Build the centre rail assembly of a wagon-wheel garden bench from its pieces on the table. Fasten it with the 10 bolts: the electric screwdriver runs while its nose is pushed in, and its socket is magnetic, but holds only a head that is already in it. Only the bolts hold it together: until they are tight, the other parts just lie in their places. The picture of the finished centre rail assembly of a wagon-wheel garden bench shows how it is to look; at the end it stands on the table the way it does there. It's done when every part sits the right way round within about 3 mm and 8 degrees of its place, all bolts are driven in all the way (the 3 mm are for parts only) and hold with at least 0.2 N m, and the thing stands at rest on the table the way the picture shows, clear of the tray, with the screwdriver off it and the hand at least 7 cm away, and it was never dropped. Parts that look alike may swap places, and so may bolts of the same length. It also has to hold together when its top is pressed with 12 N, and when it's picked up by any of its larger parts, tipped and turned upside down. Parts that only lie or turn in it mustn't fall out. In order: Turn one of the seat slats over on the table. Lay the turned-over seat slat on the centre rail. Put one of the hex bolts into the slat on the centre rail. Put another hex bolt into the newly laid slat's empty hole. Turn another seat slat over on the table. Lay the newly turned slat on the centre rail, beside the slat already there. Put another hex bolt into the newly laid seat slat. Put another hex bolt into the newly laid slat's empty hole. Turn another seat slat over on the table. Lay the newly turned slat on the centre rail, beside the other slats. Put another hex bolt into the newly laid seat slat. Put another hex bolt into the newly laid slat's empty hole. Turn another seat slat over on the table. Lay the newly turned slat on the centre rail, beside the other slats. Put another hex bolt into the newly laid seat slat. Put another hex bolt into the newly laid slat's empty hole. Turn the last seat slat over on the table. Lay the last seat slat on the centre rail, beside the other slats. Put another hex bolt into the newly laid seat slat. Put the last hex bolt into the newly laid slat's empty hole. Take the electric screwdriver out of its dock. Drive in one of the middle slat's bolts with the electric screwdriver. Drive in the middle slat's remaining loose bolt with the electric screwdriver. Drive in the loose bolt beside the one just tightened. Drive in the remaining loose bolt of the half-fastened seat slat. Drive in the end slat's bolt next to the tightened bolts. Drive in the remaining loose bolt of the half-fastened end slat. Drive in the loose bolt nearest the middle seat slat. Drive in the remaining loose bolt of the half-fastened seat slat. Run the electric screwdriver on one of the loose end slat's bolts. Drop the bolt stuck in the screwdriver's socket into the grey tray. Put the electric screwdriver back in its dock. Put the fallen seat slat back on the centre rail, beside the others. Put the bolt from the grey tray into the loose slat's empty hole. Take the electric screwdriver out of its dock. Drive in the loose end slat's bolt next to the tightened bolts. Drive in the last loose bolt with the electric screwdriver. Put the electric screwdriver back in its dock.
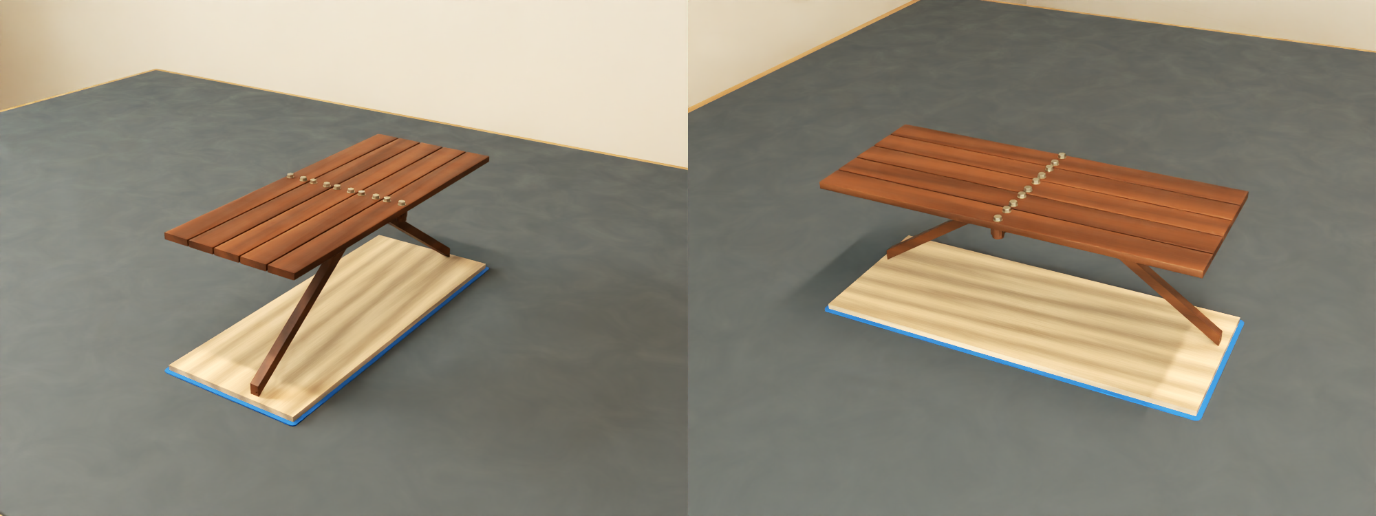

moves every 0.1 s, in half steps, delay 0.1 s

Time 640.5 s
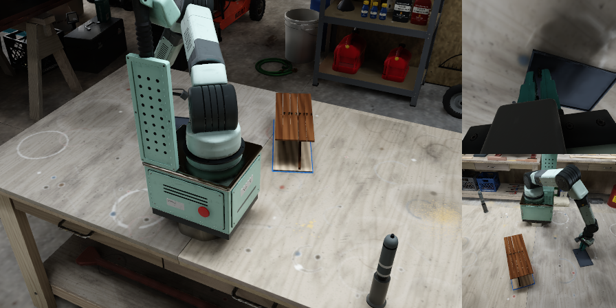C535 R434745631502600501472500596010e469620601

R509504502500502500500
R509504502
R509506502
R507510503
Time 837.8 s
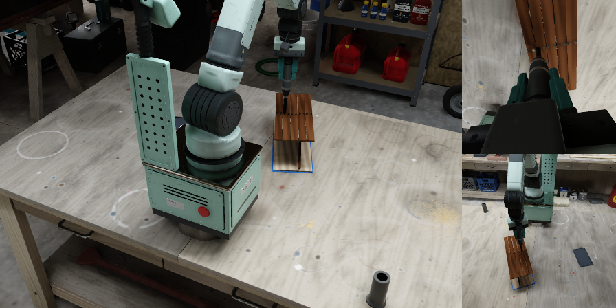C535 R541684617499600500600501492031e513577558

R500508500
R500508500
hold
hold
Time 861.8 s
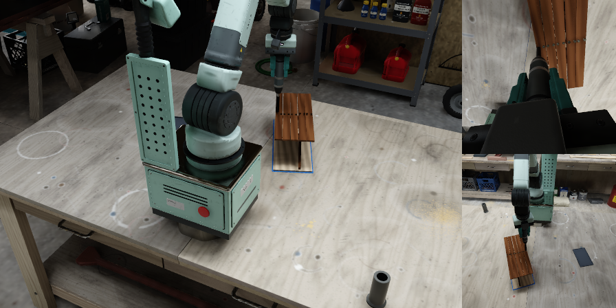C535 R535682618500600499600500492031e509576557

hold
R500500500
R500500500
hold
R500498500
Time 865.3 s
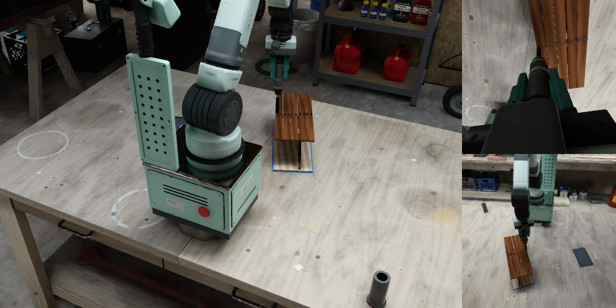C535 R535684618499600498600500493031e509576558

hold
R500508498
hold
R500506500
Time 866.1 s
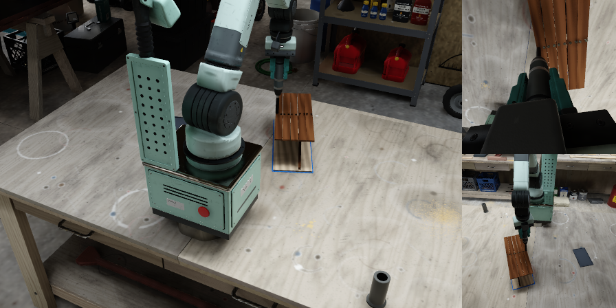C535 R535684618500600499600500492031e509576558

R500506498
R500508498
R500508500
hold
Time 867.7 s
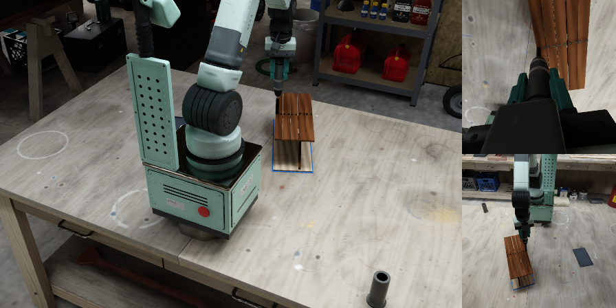C535 R535685618500600499600500492031e509577558

R500508498
hold
hold
hold
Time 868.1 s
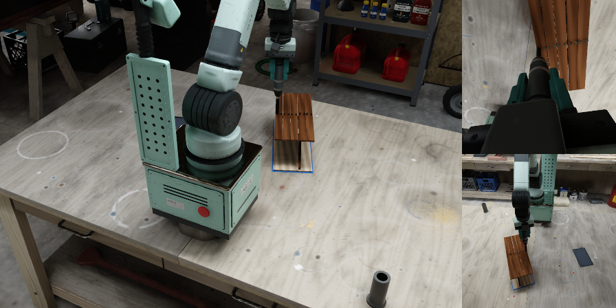C535 R535685617500600499600500492031e509577558

R500508498
hold
R500508500
hold
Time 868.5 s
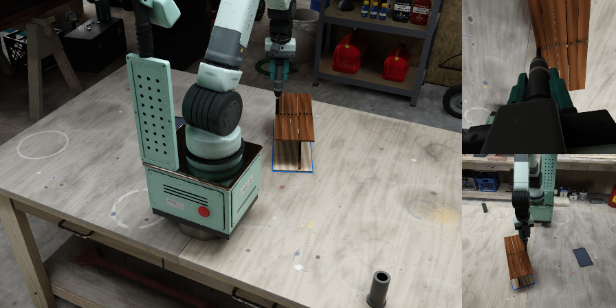C535 R535685617500600499600500492031e509577558

R500508500
hold
hold
R498508500
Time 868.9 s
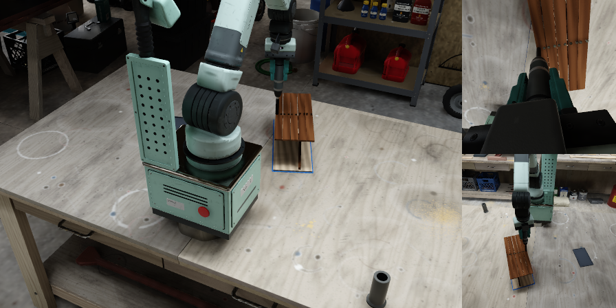C535 R535685617500600499600500493031e510577559

hold
hold
R498508500
R498504500
R498484498
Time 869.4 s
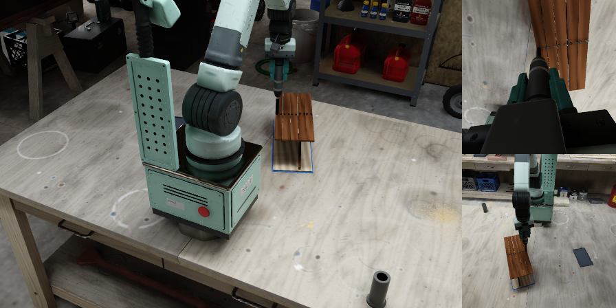C535 R535686618501600499600499492031e509577559

R500468498
R510472500
R525484503502498500500
R543494502
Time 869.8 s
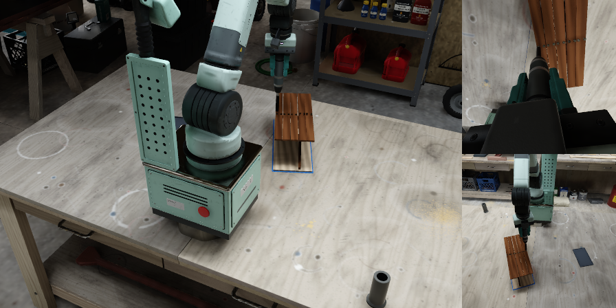C535 R535681618500600499600499492031e509575557

R556496503
R560498502
R557496501
R545498501
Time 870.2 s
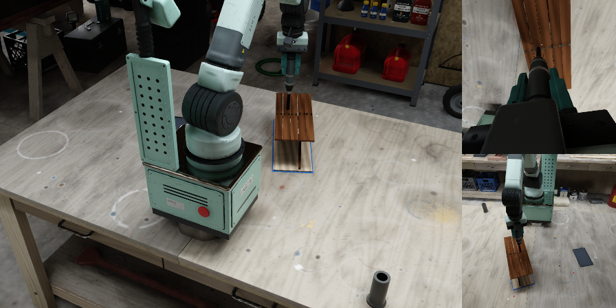C535 R547681618500600500600500493031e515578558

R531502502
hold
hold
R500496500
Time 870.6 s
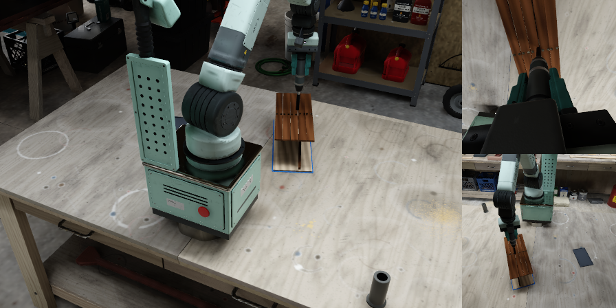C535 R552681618501600500600499493031e517579559

hold
hold
hold
hold
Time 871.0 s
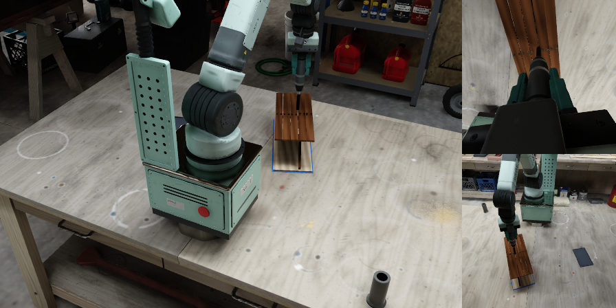C535 R552681618501600500600499493031e516579559

hold
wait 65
R508500498
R515502495
R517504495502502500500
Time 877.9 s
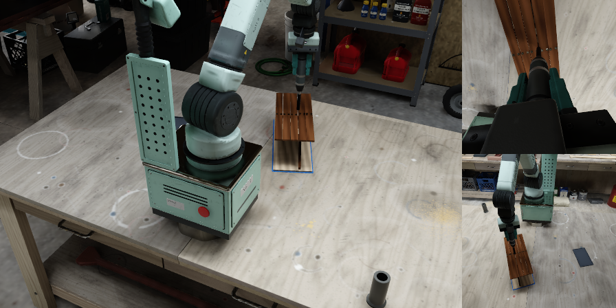C535 R554681618501600500600499493031e517580559

R515504495
hold
R506500499
hold
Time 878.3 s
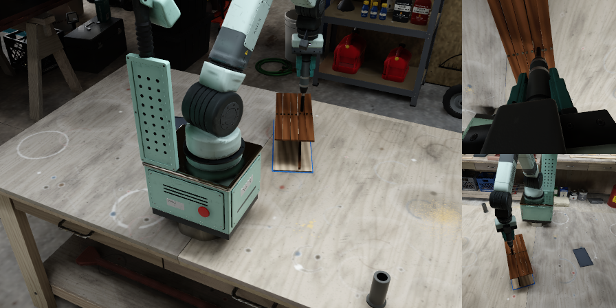C535 R556682617501600501600499492031e518580558

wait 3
R498500500
R500502500
R500504500
R500506500
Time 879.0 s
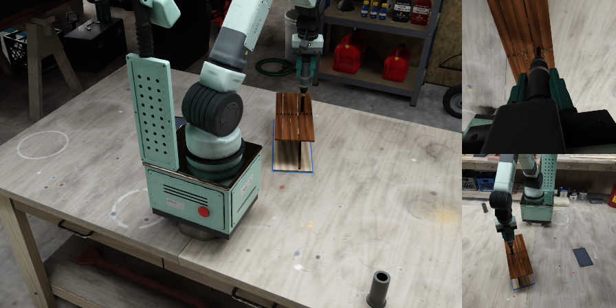C535 R556682617501600501600499492031e518580559

hold
R500502498
R500500498
R498500498
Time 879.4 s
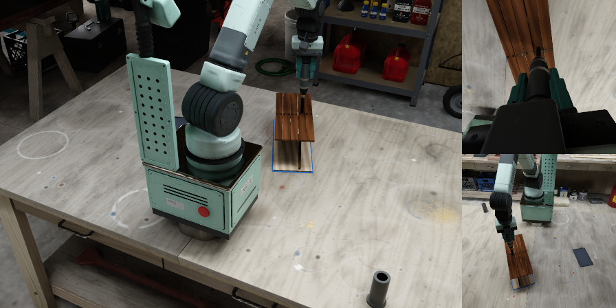C535 R556684617501600501600499492031e519580559

R496498501
R496498501
R496498499
R496498499
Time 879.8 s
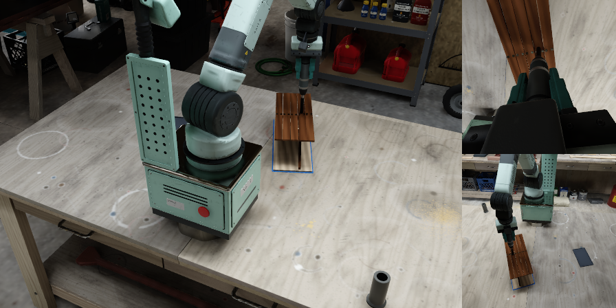C535 R555684617501600501600499492031e518580559

hold
hold
hold
hold
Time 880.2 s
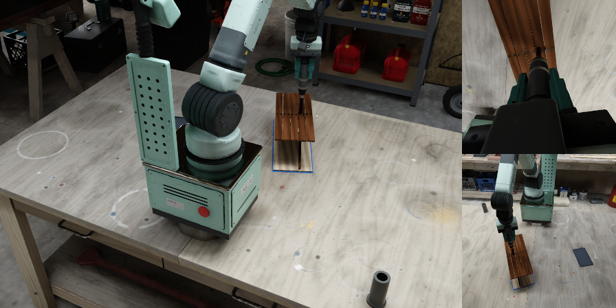C535 R555684617501600501600499492031e518580559

R500496500
R502494500
R504490501
R504488501
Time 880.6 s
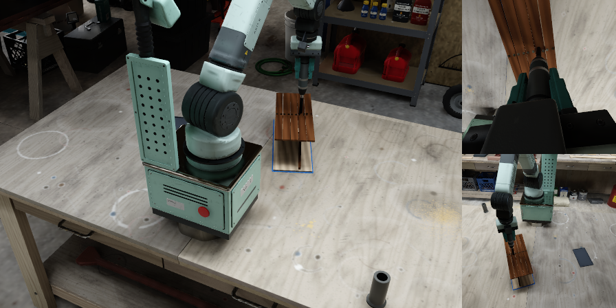C535 R555683617501600501600499492031e518580559

R502488500
hold
hold
hold
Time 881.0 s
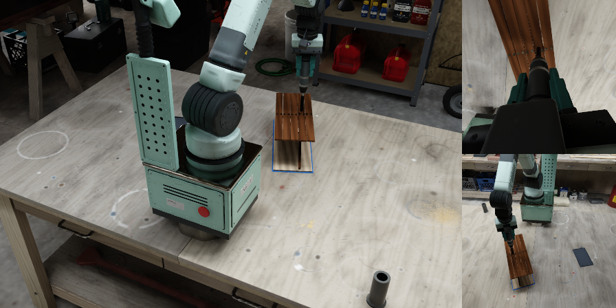C535 R556682617501600501600499492031e518580558

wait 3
R496496503
R491494506
R487494509
R488496511498498500500
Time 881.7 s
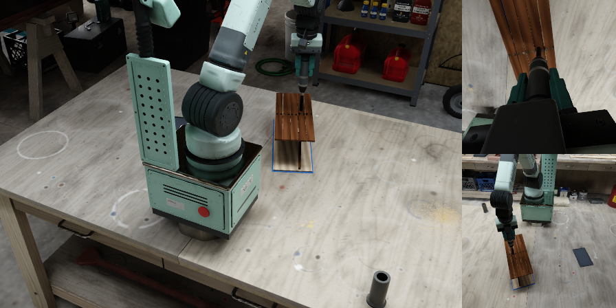C535 R554681618501600501600499492031e517579558

R491496508
R495498503
hold
hold
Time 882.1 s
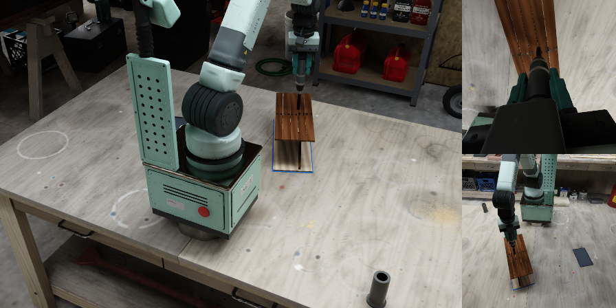C535 R553681619501600500600499493031e517580559

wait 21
R501498496
R504500487
R507504476500502502500
R509504472
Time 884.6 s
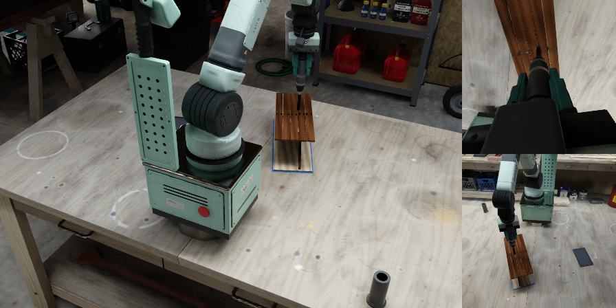C535 R553681618501600500600499493031e517579558

R507502476
R503500485
R500500492
hold
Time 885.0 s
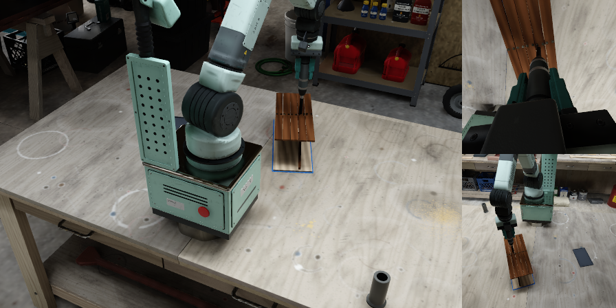C535 R555682613500600500600500492031e517578556

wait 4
R500500500
R500504500
R500506500
R500504500
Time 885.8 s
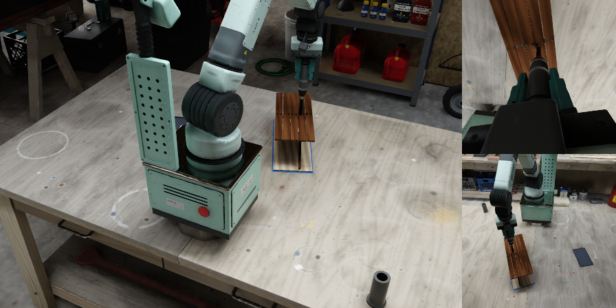C535 R554683613500600500600500492031e518578556

R500502500
hold
R500500502
R498498502
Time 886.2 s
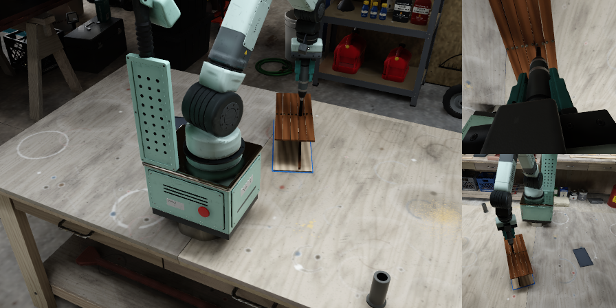C535 R554684613500600500600500492031e518579556

R499498504
R499498504
R499498504
R501498504
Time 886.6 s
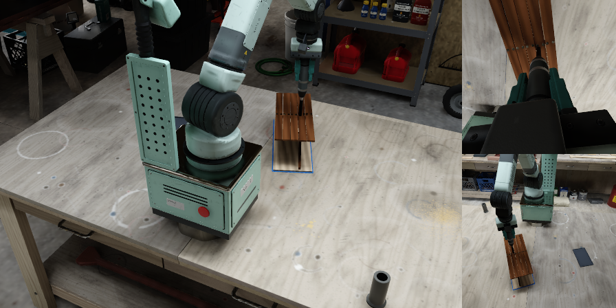C535 R554684613500600500600500492031e518579557

hold
hold
hold
hold
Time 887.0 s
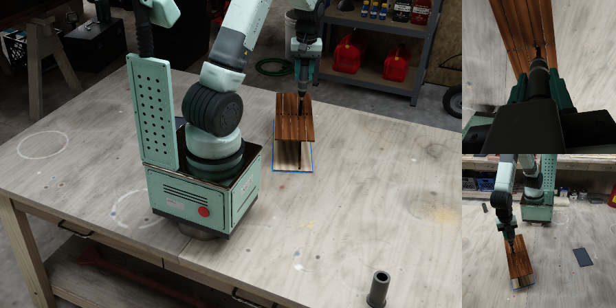C535 R554684614500600500600500492031e518579557

R500494498
R502492498
R502488498
R500486498
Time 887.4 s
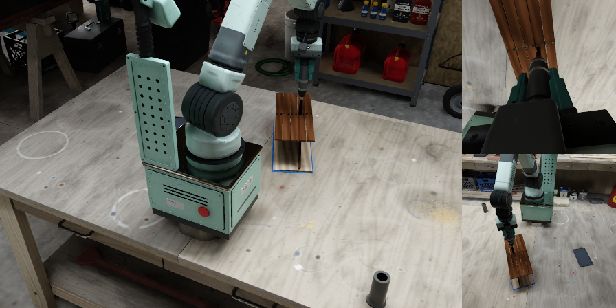C535 R555683613500600500600500492031e518579556

R498488500
hold
hold
hold
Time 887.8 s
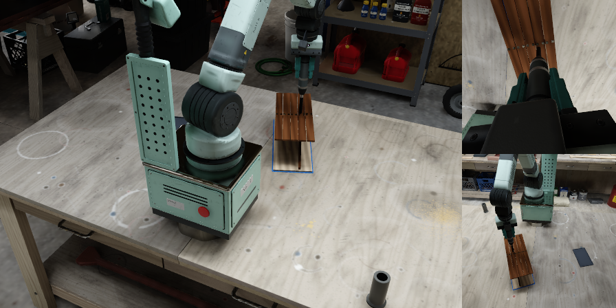C535 R554681613500600500600500492031e517578556

hold
hold
hold
R499496504
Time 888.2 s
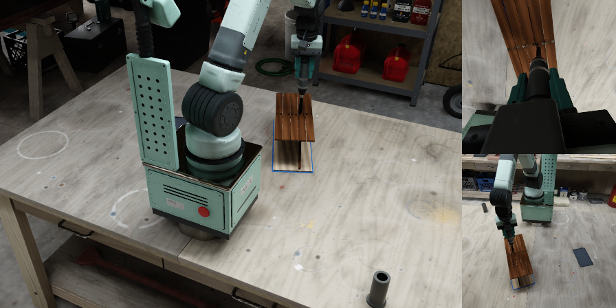C535 R554681613500600500600500492031e517578556

R496496511
R494496522
R493496524
R492498520500500498500
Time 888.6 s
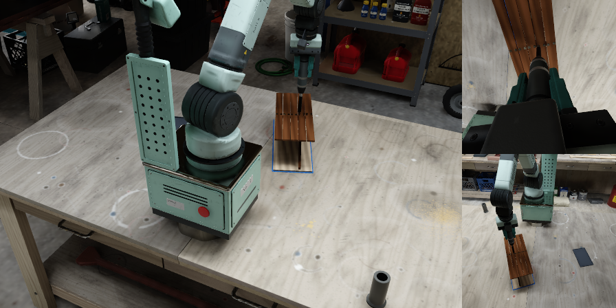C535 R553681616500600500600500492031e517579558

R494498511
hold
hold
hold
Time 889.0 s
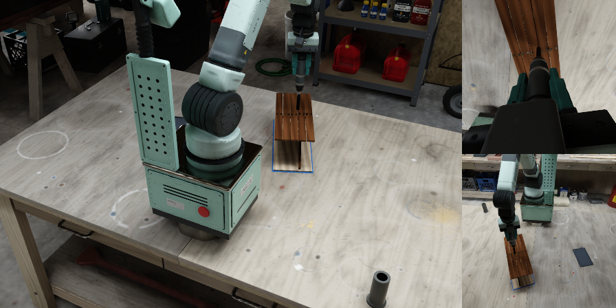C535 R552681618501600500600499492031e517579559

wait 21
R502498498
R503500493
R504500489502500502500
R504500489
R502502491
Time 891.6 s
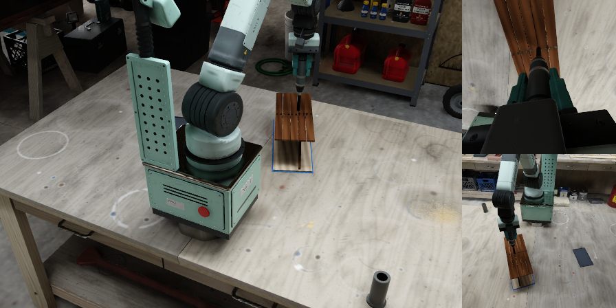C535 R553681617500600501600500492031e517579557

R502504491
R504504491
hold
hold
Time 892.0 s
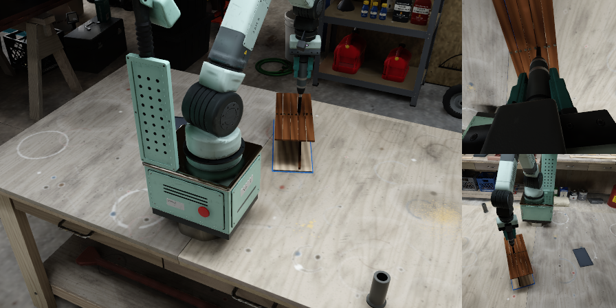C535 R554682615500600501600500492031e517579557

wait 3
R500500500
hold
R500502500
hold
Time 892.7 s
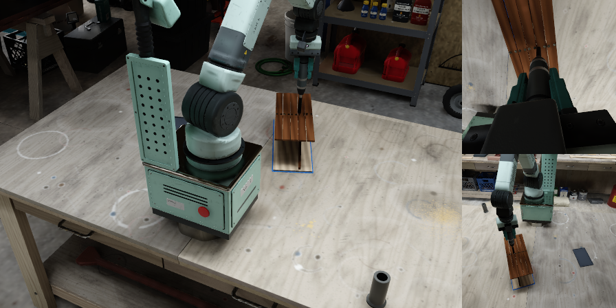C535 R554683615500600501600500492031e517579557

hold
hold
hold
hold
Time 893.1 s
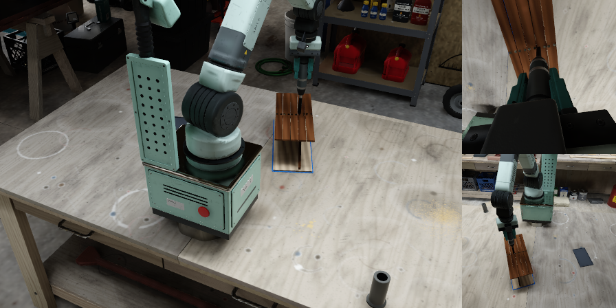C535 R554683615500600501600500492031e517579557

hold
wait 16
R500496500
R500494502500500498500
R498494502
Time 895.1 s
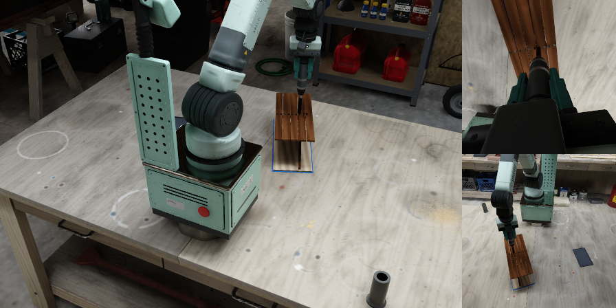C535 R554683615500600501600500492031e517579557

R498496502
hold
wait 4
R498500500
R500500500
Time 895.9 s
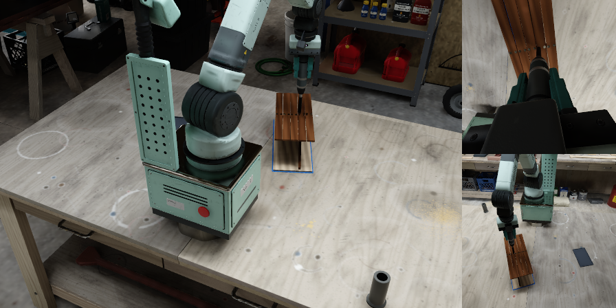C535 R554682616501600501600499492031e517579557

R500500500
hold
R500500500
hold
R500502500
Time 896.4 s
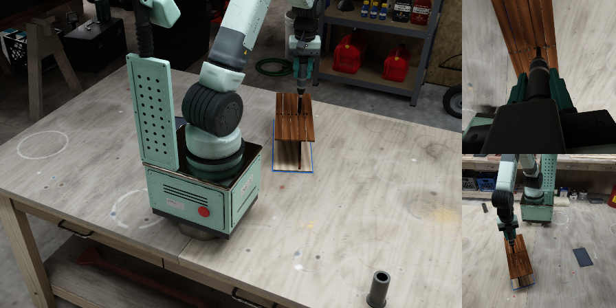C535 R554683616501600501600499492031e517579557

hold
R500498500
hold
hold
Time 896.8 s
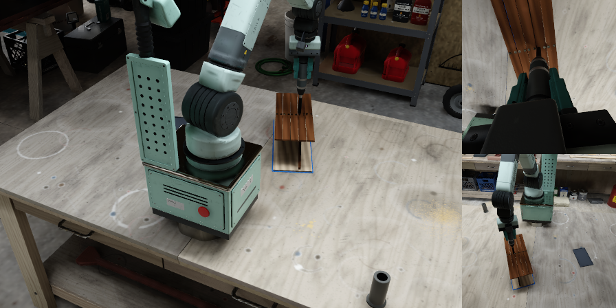C535 R554683616501600500600499493031e517579558

hold
hold
hold
hold
